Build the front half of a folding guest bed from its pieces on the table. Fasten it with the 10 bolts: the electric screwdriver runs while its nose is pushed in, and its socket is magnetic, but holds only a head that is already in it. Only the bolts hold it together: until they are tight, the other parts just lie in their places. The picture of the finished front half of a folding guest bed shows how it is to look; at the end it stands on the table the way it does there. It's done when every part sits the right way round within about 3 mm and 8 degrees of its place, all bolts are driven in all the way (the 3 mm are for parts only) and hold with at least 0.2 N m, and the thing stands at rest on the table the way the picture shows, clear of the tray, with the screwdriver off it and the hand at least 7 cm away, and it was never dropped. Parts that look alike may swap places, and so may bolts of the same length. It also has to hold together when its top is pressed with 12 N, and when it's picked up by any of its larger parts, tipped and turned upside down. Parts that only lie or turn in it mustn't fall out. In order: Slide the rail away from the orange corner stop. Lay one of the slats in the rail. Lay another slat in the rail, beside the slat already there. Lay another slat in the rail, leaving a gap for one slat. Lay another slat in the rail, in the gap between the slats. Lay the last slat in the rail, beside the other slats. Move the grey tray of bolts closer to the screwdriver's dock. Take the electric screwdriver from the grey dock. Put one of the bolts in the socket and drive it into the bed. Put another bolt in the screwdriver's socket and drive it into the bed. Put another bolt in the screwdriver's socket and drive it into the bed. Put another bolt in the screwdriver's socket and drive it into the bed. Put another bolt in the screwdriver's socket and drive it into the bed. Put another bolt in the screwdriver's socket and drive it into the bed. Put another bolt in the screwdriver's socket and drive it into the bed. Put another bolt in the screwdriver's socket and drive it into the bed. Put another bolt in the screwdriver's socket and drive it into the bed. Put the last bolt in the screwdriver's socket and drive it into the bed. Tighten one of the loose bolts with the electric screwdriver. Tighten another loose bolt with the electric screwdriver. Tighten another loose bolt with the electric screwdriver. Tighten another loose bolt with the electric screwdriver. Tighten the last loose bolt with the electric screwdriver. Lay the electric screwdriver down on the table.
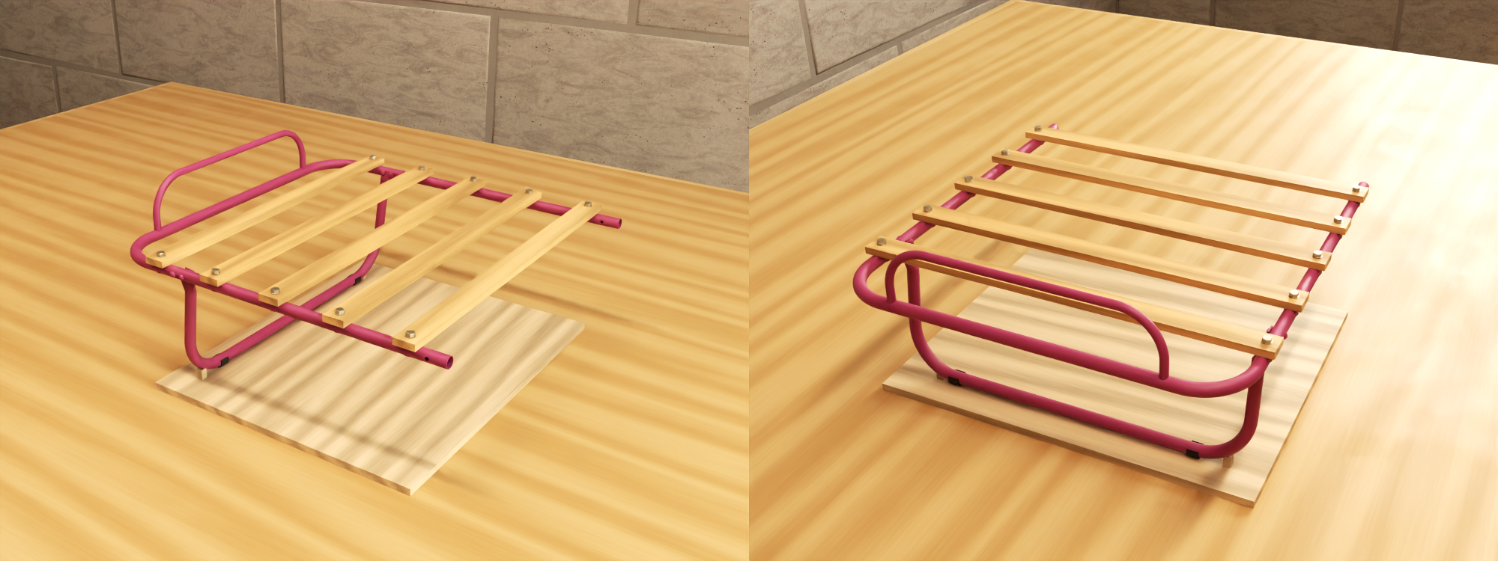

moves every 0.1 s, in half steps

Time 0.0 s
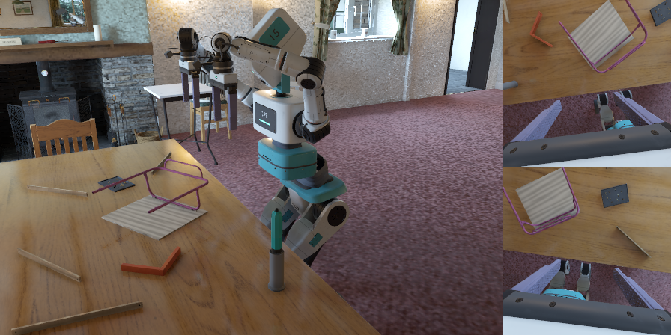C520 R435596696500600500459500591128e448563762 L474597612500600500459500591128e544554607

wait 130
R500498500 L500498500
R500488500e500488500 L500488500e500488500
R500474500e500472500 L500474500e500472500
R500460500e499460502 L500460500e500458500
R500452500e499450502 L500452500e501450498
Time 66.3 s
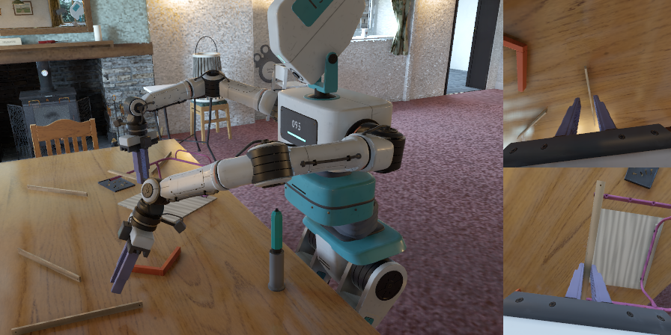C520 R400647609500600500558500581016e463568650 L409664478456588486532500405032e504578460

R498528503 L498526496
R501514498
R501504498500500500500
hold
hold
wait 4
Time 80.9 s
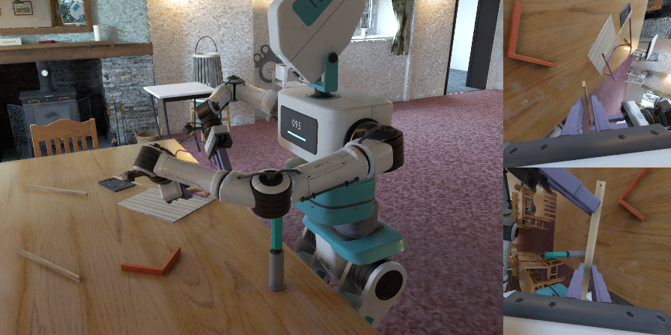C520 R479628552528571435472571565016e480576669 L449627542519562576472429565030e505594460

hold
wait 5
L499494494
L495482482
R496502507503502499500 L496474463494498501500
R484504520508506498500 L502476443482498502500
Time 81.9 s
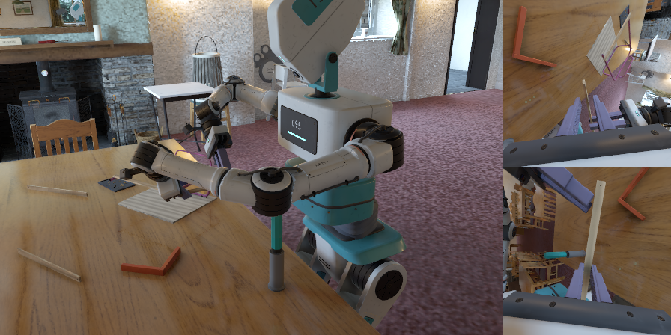C520 R479628553528571435473570566016e480576669 L448623537518564575471430566030e505592459

R467508538515510496500 L512486433469496503500
R450512556521516495500 L520502434459492504500
R441514569524520492500 L527514436452492504500e520444467
R434516579529524493500e515504510 L529514435451492505500
R432518582531526494500 L529512435451490505500e520448477
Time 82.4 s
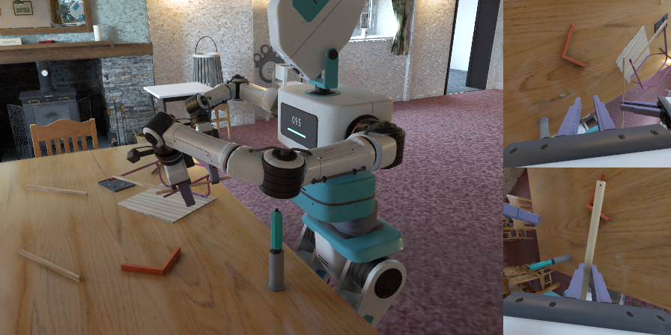C520 R465631569522581446489557581016e484577673 L454624519510588546469459586030e510578450

R429516580531526494500 L530514434451490505500
R427514576531528494500 L528506437453490509500
R428516574531528497500 L527508443457490507500
R428516577529528500500 L521504454465492505500
R429516580529530500500 L515502471475496505500
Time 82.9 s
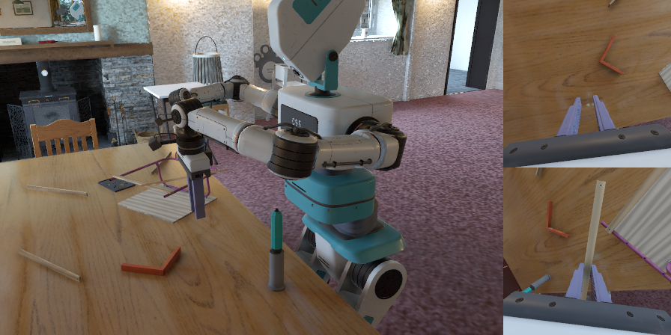C520 R446636591515592465514533593016e484577672 L461627503501600507461494592030e515567447

R429516583529530500500 L508500484486498503500
R428516582528530502500 L503500492
R426514580527530504500 L499500497498500499500
R426512580527530506500
R430512578526530508500
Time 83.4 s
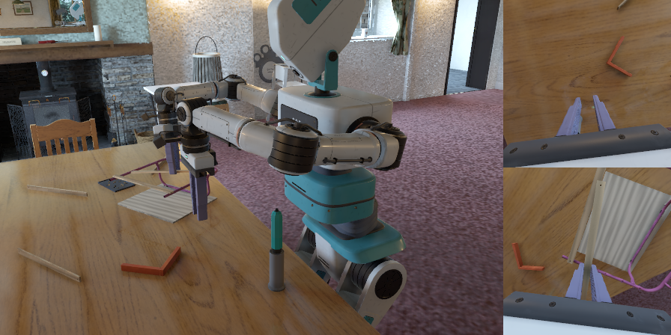C520 R426640613506599486541510591016e481576670 L462627501500600500460500592030e515566447

R437512576523528509500e490488490
R449518565519524508500
R465526541513516506500
R481534521508508503500
R490534508
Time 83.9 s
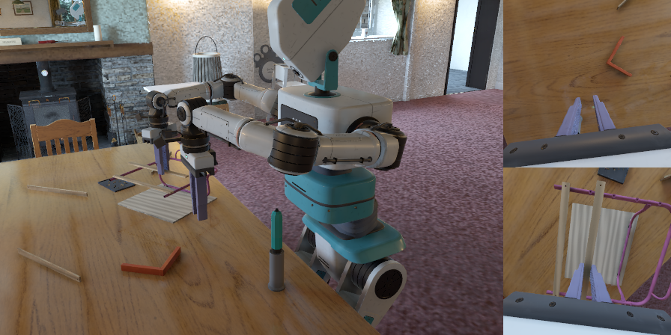C520 R414646628500600500557500582016e478575668 L462627501500600500460500592030e515566447

R497524501
R500510500
hold
hold
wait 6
R496502495
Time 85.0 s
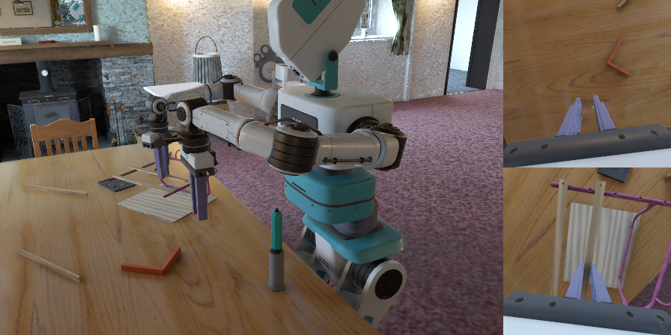C520 R414649628500600500557500582016e478575668 L462627501500600500460500592030e515566447

R492506487
R488510482
R488512482
R492512487
R496510495
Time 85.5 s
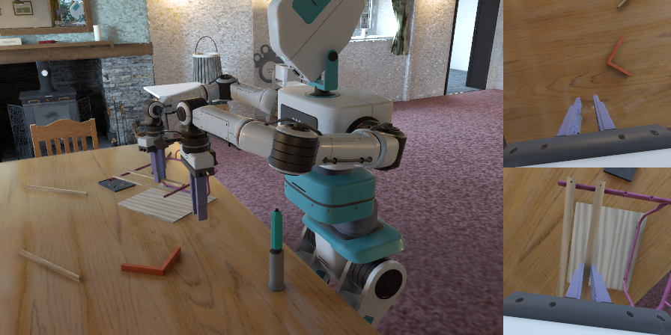C520 R411652624500600500557500582016e474574665 L462627501500600500460500592030e515566447

R498506499
hold
R500502500
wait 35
R500500500500500500515
R500500500500500500513
hold
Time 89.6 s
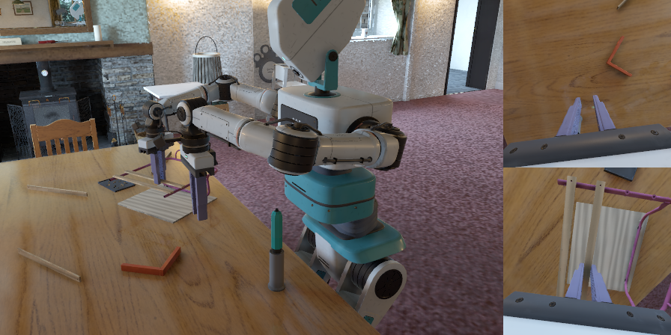C520 R411653624500600501557500582016e474575665 L462627501500600500460500592030e515566447

hold
hold
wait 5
R500494500
R502482501
R503464499500500500504
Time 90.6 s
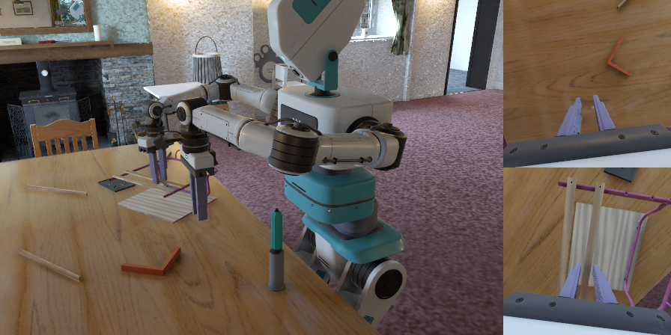C520 R411651624500600500557500582029e474574665 L462627501500600500460500592030e515566447

R503448499
R503440499500500500505
R500438500
R500446500
R500462500
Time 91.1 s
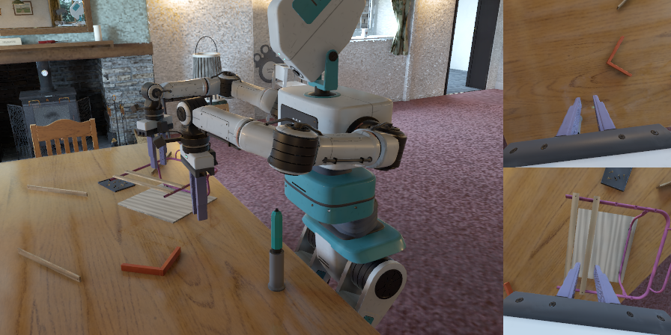C520 R412635624499600500557500582034e475572665 L462627501500600500460500592030e515566447

R500478500
hold
R500500500500500500505
hold
hold
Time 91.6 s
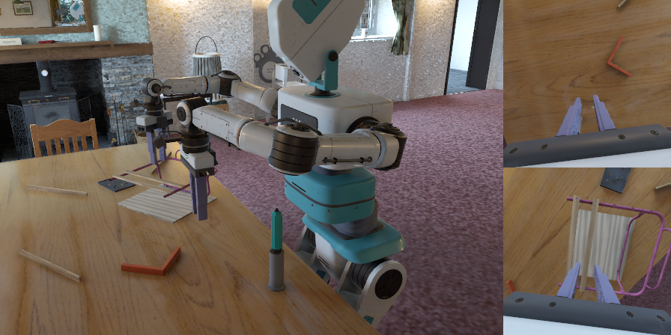C520 R412633624499600500557500582034e475571665 L462627501500600500460500592030e515566447

R500500500
R500500500500500500505
R500500500500500500497
hold
hold
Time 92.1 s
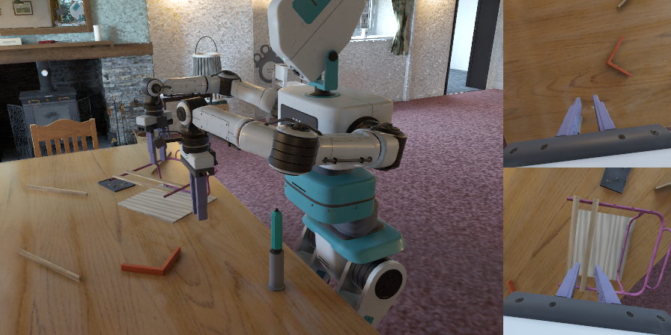C520 R412633624499600500557500582036e475571665 L462627501500600500460500592030e515566447

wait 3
R498500499 L501500498 B499500502
R497500493 L503500495500498500500 B498500507
R494500484500498500500 L507500490500496500500 B497500514
R489498473500496500500 L510500485500496500500 B495500521
R488498468500494500500 L512500479500494500500 B493500528
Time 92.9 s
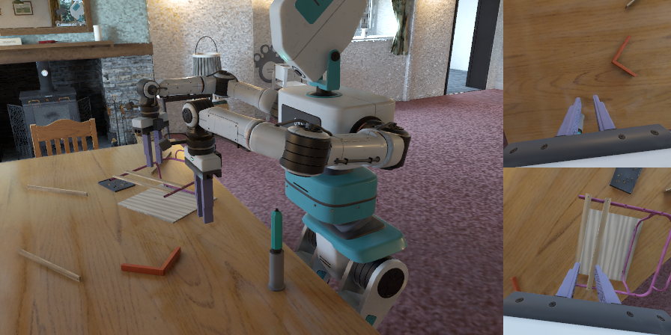C520 R409633615500600500553500585036e470570660 L467627495500600500455500589030e522566444

R490500469500494500500e483484479 L513498480500494500500 B492500534
R491500470500494500500 L515498481500494500500 B491499540
R491498470500494500500 L514500483500494500500 B489499546
R493500471500494500500 L513502485500494500500 B488500552
R496500471499494502500 L515500486500496500500 B487500556
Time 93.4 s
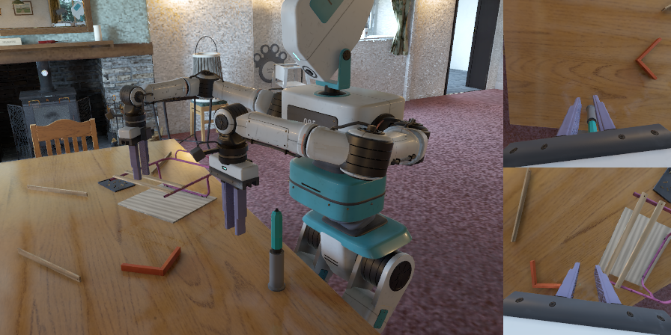C520 R405633584500600500533500595036e455567639 L487626479500600500436500577030e551566438

R497500472 L515500486500496500500 B485499561
R497500476500496500500 L514500490500496500500 B484499566
R499498477500496500500 L514498490500496500500 B483499570
R501498477499496502500 L514500490500496500500 B483499573
R503500481499496502500 L512500493 B482499575
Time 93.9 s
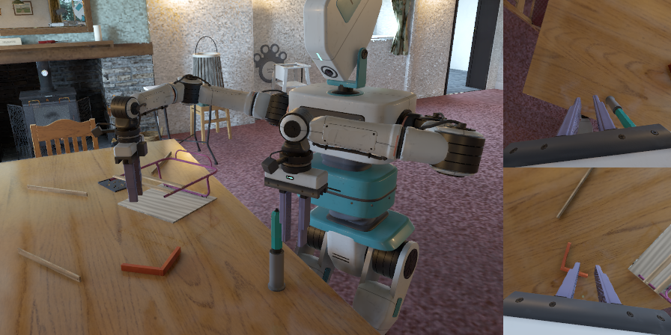C520 R412633540500600500503500600036e444566608 L522627465499600500416499555030e594566443

R503500485 L509500497500498500500 B481498578
R503500488500498500500 L509500497501496498500 B481498580
R504500491500498500500 L508500498 B481498582
R504500491 L507500497 B481499582
R504500493 L506500499 B480499582
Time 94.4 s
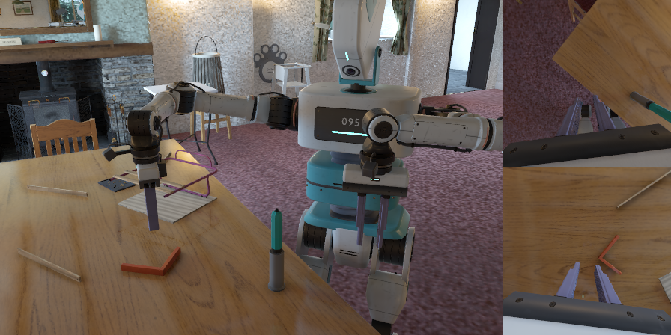C520 R435633497500600500470500595036e443566572 L563627463500600500403500524030e639566465

B480499582
B481498582
R496500502 B481498580
R495500504 L496500499 B482499578
R493498507 L493498500 B482499575
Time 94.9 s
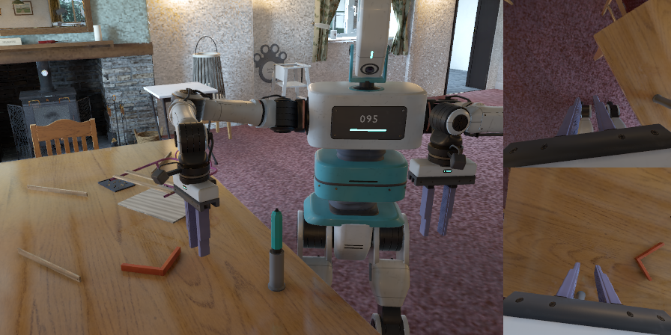C520 R468633467500600500442500582036e453566541 L601627474500600500400500493030e672566499

R493500507 L491500499500502500500 B483499572
R489502509500502500500 L489500498 B484499569
R486500510500504500500 L491500496498502499500 B485499565
R484500509500504500500 L489500495498504499500 B485499560
R482500512498504499500 L485500494500504500500 B486499556
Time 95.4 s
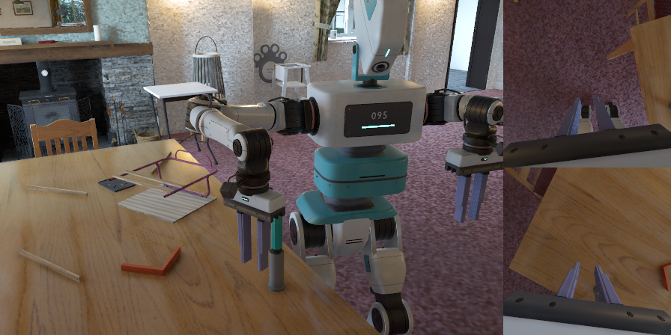C520 R498633453500600500425500566036e466566521 L626627490500600499405500470030e689566532

R479500513498504499500 L483500493500504500500 B488500551
R478500511500504500500 L483500493500504500500 B490500545
R476500510500504500500 L484500492500504500500 B491500539
R472502510500506500500 L482500490500506500500 B492499533
R469500513500506500500 L478500490500506500500 B493500526
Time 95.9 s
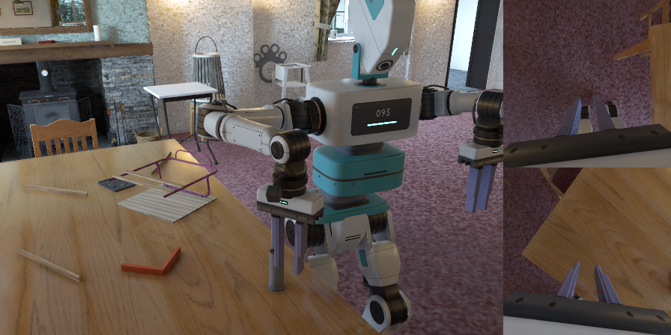C520 R515633449500600499417500556036e473568512 L637626502500600499409499459030e693566553

R469500513500506500500 L479500488500506500500 B495500520
R471500514500506500500 L482500488500506500500 B497500513
R471502511500506500500 L482500488500506500500 B499500507
R468502512500506500500 L477500487500506500500 B498500498
R462500517500506500500 L474500485500506500500 B493500485
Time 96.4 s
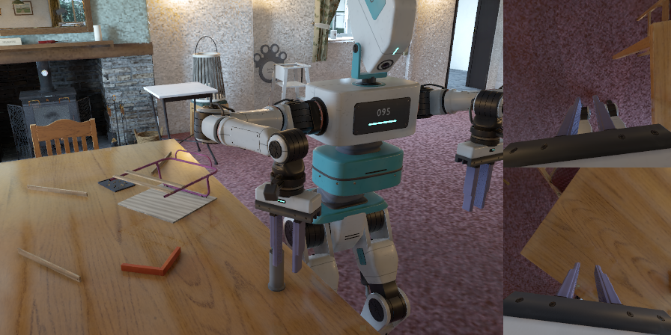C520 R512633451500600499418500557036e470570515 L635626503500600499408499460030e689566555

R450498524500508500500 L465500484500508500500 B486500470
R440498532501512498500 L458498484500512500500 B480501457
R440500534501512498500 L456498482498512499500 B475501447
R449500533500510500500 L460500485498510499500 B470502438
R458500530500508500500 L465500491500508500500 B468502432
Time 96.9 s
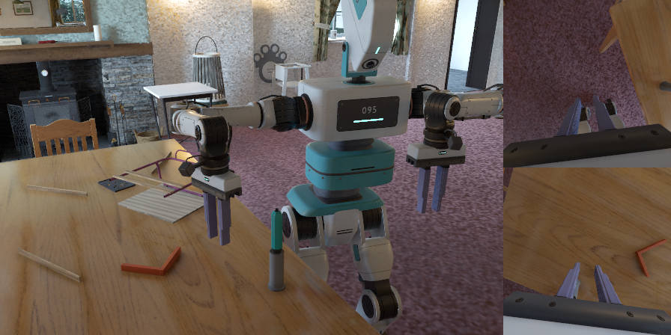C520 R470633486500600499436500577036e447576558 L602627502500600500401500486030e666566543

R469500527500506500500 L473498496500508500500 B467502429
R482500519502504501500 L483500496 B467502430
R496498507 B469502433
R506498495 L507500500 B472502440
R515500481502498501500 L518500498499496502500 B476501449
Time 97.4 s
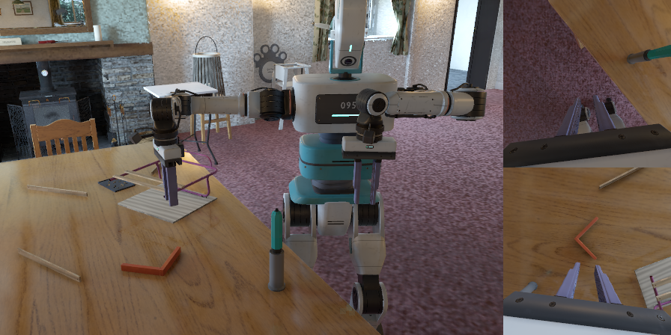C520 R436633540500600499462501592036e435578615 L568626517500600500401500516030e639566539

R524500468502494501500 L528500497499494502500 B482501461
R529500457500490500500 L536500498500492500500 B488500474
R534500446500488500500 L545502494500488500500 B495500488
R538500441500488500500e510470446 L547502495500488500500e546494507 B505500502
R539500439502488501500 L548502496502488501500 B518500514
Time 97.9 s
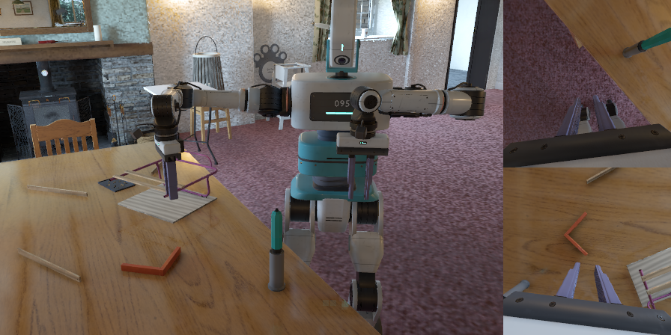C520 R438633544500600500461501592036e436572619 L569626522500600499401500515030e642566540

R535500444501490503500 L544502496502488501500 B532501523
R531504454500490500500 L537502496503490499500 B544501531
R529502461500492500500 L532502500503492499500 B552502538
R524502468500494500500 L526502501500494500500 B557502543
R520498477500494500500 L519500501500496500500 B559502544
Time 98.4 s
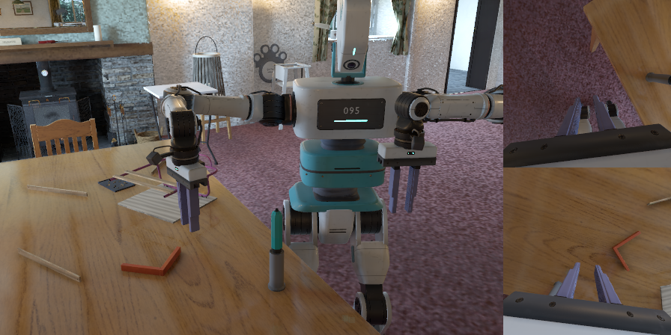C520 R458633492500600500442500582036e443568566 L592627499499600499400499493030e662566528

R511498488 L511500502 B558502542
R501500498 L502500501 B552502538
R493500510498502499500 L496498499 B543502532
R485498519497504501500 L487498498500502500500 B531501524
R474498524497506501500 L478498497498506499500 B518500514
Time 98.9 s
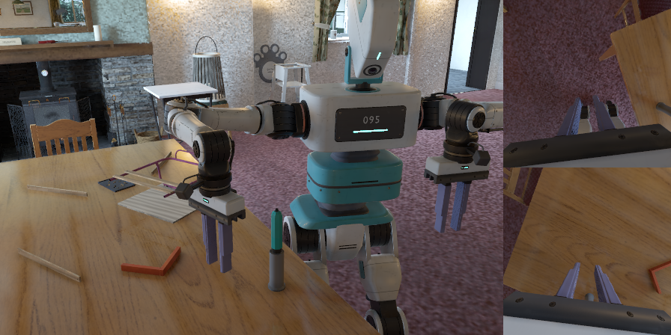C520 R477633451499600500432500573036e451568523 L609627475499600500402499480030e674566514

R464498529498508499500 L471498497498508499500
R465498530500508500500 L470496494500508500500
R474498524500506500500 L476498496500506500500
R488500511
R493502503 L498502496500502500500
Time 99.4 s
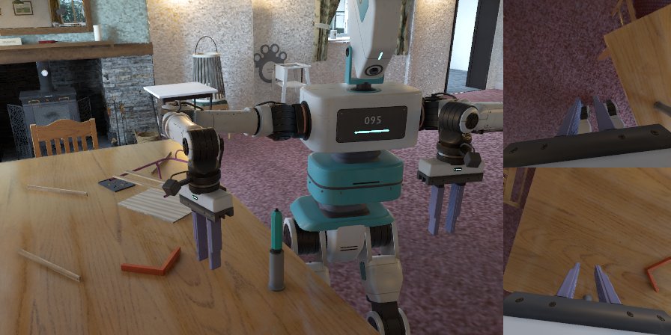C520 R471633456500600499435500576036e448571528 L603626473500600500401500485030e669566510

L498500499
R500500500
hold
hold
hold
